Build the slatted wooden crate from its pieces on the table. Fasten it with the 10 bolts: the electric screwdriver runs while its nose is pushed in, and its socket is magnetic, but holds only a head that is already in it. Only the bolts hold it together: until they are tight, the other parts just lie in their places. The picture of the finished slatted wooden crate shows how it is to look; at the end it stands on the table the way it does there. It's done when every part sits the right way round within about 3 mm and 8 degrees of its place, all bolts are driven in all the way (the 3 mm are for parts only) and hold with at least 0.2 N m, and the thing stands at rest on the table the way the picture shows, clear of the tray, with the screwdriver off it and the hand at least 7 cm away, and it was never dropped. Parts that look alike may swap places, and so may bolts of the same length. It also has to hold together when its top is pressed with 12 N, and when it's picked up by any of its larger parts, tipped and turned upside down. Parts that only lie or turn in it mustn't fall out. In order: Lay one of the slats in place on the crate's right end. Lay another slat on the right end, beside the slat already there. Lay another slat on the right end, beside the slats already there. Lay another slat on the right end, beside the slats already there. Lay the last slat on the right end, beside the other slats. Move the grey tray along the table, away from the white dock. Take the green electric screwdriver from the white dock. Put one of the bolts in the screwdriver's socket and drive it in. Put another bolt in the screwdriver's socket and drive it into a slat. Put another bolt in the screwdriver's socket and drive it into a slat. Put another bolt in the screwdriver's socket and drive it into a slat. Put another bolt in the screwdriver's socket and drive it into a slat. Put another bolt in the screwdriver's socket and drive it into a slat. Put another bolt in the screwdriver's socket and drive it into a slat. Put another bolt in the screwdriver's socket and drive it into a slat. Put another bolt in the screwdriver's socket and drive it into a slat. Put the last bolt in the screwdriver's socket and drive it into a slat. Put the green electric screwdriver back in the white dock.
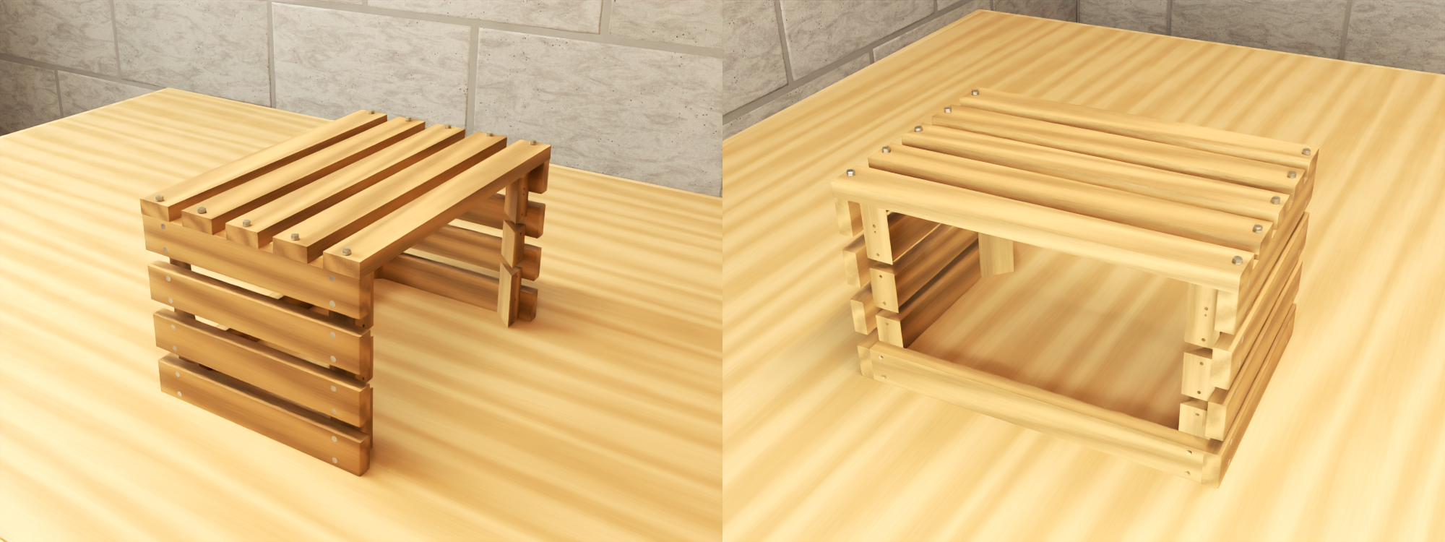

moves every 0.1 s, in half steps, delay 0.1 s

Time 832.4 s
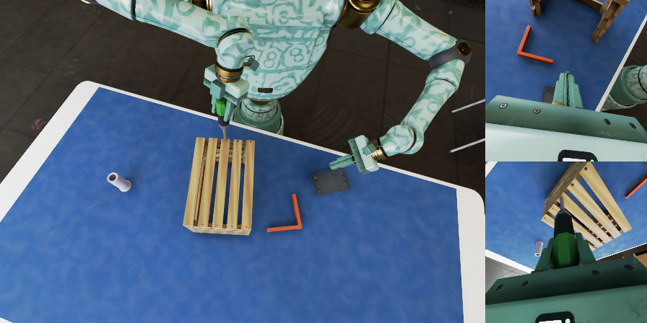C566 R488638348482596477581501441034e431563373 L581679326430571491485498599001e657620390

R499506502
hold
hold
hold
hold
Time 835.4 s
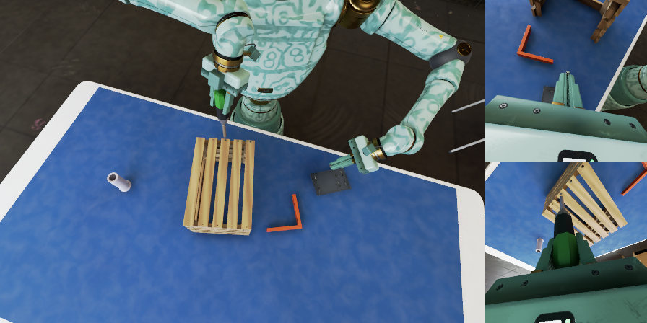C566 R487630347482596477581501441034e431559377 L581679326430571491485498599001e657620390

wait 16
R504498500498498499500
R513498494497496497500
R526500486496490492500
R540502479494486487500
R548504475493482485500
R555502473491480484500
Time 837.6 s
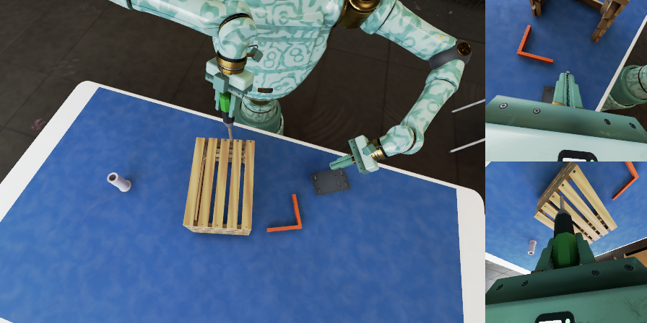C566 R494631343491596473585493448034e432562373 L581679326430571491485498599001e657620390

R557502472491480484500e504536472
R557502472492480482500
R555502472492478482500
R555502473492478480500
R555502473494480481500
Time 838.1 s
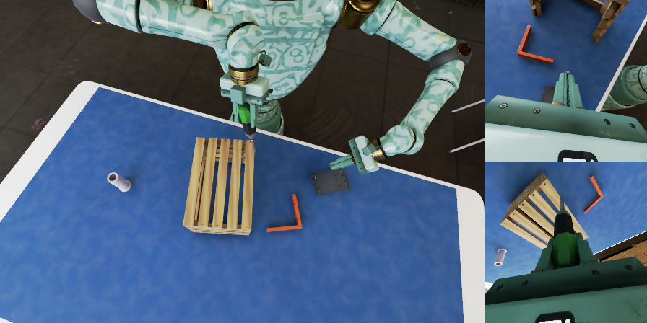C566 R507632336509594466591478464034e433570367 L581679326430571491485498599001e657620390

R553502473494480481500
R553502473496480482500
R554500475496480482500
R553500477496482482500
R551500478496482482500
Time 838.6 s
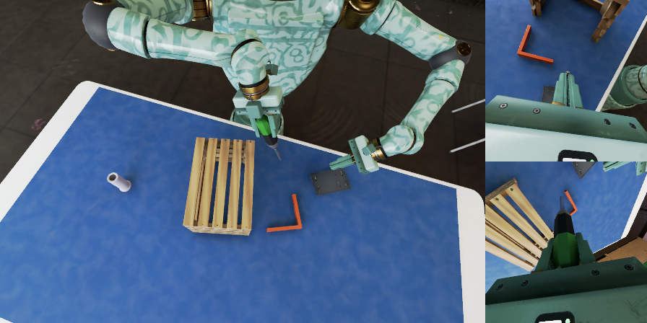C566 R523634327532588466590461484034e436583360 L581679326430571491485498599001e657620390

R551500478498480482500
R551500478498480482500
R551500478499482480500
R551498478501482481500
R547500481500484483500
